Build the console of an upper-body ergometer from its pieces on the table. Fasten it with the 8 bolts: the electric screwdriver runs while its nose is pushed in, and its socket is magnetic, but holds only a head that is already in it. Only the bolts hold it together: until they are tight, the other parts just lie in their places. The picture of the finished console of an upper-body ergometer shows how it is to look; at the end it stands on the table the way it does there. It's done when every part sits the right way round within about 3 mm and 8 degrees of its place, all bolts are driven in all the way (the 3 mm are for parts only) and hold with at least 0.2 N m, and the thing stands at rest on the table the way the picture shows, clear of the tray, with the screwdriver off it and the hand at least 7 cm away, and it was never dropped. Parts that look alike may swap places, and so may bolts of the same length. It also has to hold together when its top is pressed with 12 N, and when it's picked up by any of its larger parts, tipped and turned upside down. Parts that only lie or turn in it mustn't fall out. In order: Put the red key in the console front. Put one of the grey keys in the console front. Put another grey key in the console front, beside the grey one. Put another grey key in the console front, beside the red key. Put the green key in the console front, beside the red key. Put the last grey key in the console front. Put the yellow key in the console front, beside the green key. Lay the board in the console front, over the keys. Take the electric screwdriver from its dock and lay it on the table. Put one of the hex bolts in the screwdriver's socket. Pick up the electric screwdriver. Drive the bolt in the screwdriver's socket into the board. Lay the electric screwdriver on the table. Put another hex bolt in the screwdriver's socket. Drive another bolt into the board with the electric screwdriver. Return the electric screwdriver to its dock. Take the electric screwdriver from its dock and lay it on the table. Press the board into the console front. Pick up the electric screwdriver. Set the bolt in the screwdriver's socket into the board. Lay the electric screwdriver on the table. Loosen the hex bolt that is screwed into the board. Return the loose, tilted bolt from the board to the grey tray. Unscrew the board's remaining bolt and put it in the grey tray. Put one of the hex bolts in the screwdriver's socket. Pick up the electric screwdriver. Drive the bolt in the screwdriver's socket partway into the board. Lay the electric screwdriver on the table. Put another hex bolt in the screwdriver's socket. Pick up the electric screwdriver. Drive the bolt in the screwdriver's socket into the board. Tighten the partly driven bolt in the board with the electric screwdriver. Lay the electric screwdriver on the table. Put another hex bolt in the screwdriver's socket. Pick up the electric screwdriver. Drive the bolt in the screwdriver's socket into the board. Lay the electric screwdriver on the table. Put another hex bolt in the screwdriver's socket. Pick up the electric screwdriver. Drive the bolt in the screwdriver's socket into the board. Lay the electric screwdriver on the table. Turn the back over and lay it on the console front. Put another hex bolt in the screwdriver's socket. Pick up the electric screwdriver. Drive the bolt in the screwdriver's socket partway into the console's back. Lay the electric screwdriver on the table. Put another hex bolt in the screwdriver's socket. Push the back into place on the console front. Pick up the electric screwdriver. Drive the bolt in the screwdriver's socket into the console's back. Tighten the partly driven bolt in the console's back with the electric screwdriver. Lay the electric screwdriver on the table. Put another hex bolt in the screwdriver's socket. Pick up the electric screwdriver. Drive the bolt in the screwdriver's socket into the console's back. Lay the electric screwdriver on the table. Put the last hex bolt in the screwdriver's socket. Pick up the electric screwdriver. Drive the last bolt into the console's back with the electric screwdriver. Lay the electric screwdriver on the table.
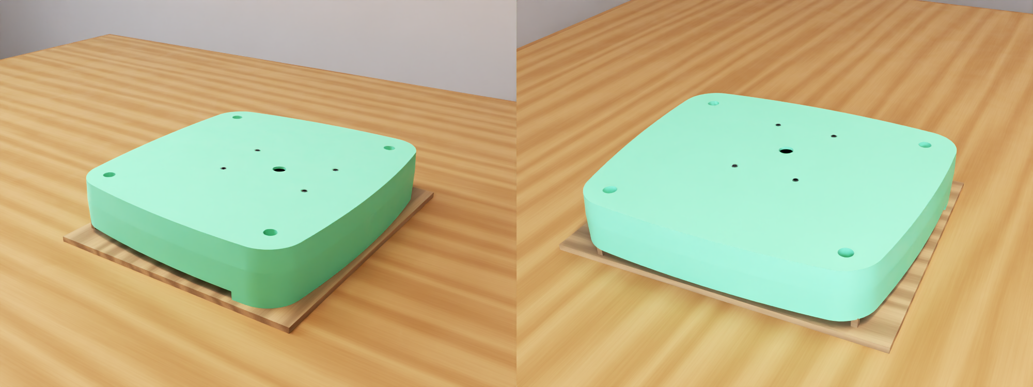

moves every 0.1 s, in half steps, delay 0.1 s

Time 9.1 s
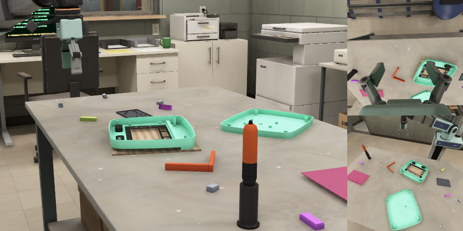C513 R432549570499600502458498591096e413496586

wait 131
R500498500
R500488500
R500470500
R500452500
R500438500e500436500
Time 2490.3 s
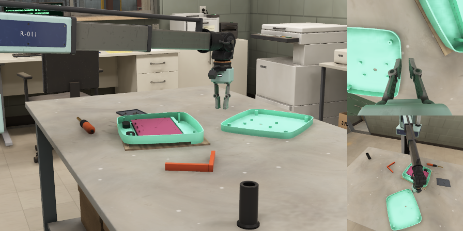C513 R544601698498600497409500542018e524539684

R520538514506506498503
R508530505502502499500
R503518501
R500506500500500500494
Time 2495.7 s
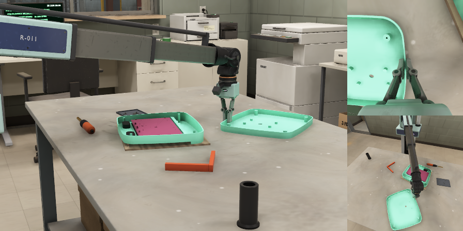C513 R548614700499600499411499546003e529551686

R509500475
R515502462
R523502448
R527500438
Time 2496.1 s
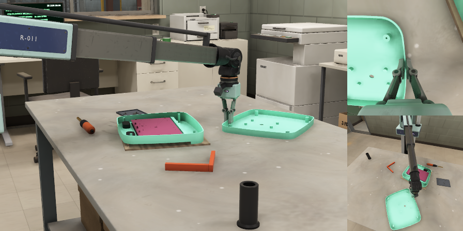C513 R549614697499600500411499545003e530551683

R530502428
R533504425
R530504424
R532504423
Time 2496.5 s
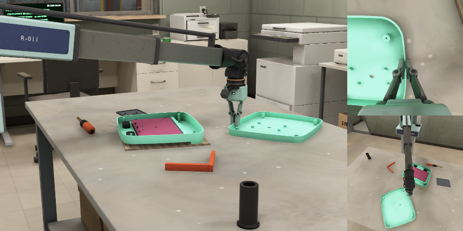C513 R553614687499600500411499545003e534551673

R533502420
R531500421
R531500421
R530500422499504503500
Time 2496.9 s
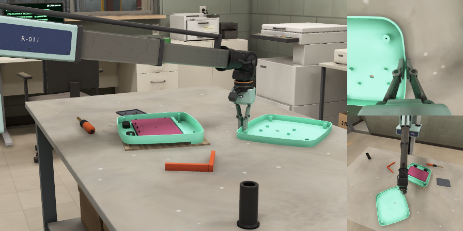C513 R559614673499600500411499545003e538551662

R531500421
R531500421
R531500421
R530500422
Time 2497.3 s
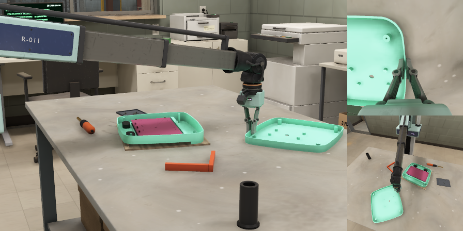C513 R565614659499600500411499545003e543551650

R528500424
R528500424
R527500427
R528500424
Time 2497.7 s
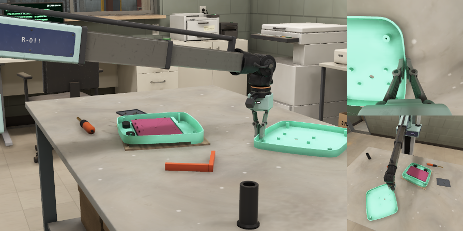C513 R569614647499600500410499544003e547551638

R529502426
R530504424
R527502425
R527500421
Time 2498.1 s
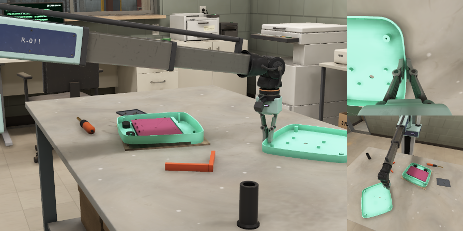C513 R574614635499600500410499544003e551551627

R523500422501502502500
R523498422
R522498425
R521500423
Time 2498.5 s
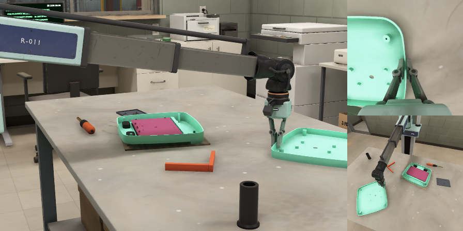C513 R578614621499600500410499544003e554551615

R520500424
R519502422
R517502423501502502500
R516502421501500502500
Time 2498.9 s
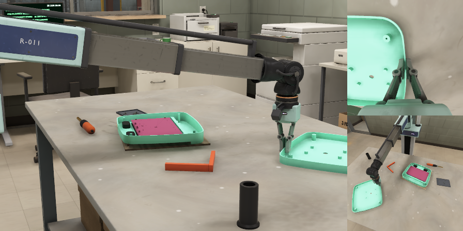C513 R582614610499600500410499544003e557551603

R516500419
R516500419
R514498420499502503500
R511498423
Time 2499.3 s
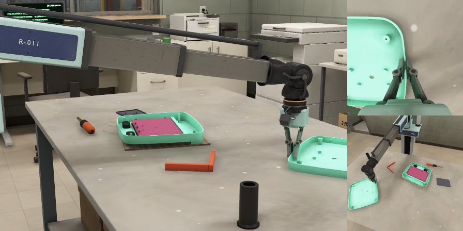C513 R585615595499600500410499543003e560551591

R508498422499500503500
R505498421501500502500
R505498421501500502500
R504498421499500503500
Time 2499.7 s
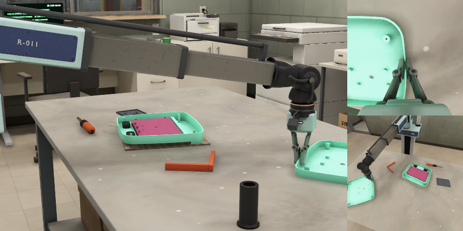C513 R586614581499600500409499541003e561551579

R504498421498498501500
R502500422
R499500421500498500500
R499500421
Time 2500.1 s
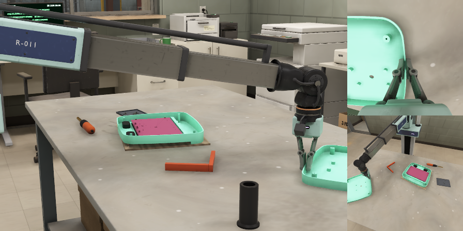C513 R587614568499600500408499539003e562551567

R497500420501498502500
R495500422499498503500
R495498420499498503500
R494498423501498502500
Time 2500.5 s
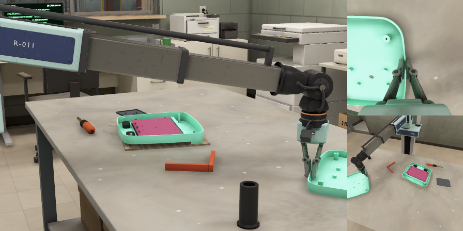C513 R587614556499600500407499536003e561551555

R493496421501498502500
R492498424499498503500
R493498421498498501500
R491500422500498500500
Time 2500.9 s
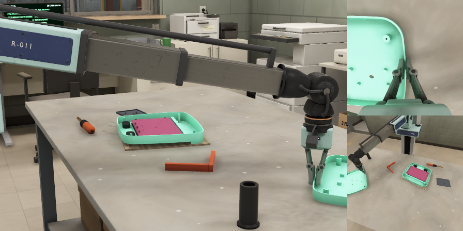C513 R586614541499600500406499533003e560550543

R492500419500496500500
R492500419499496503500
R492500419499496503500
R493500421499498503500
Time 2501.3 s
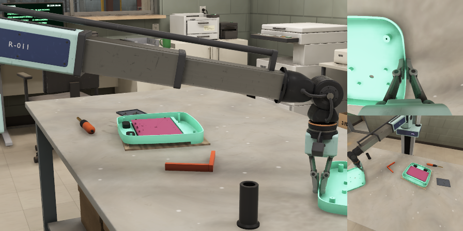C513 R585614527499600500404499530003e559550531

R494500429501498502500
R495500442
R495500455500500500500
R494502468500500500500
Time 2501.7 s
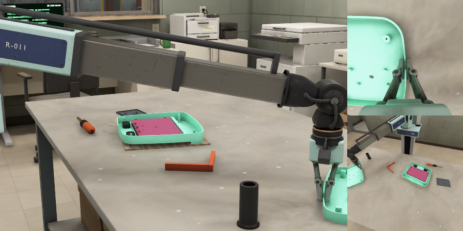C513 R584614515499600500404499527003e558550519

R496502478
hold
hold
hold
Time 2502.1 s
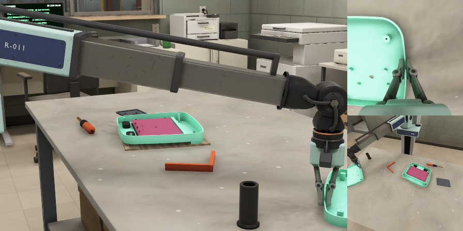C513 R583614512499600500403500525003e557551516

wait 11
R501498497
R502498493
R505500490
R506500487
R506500489
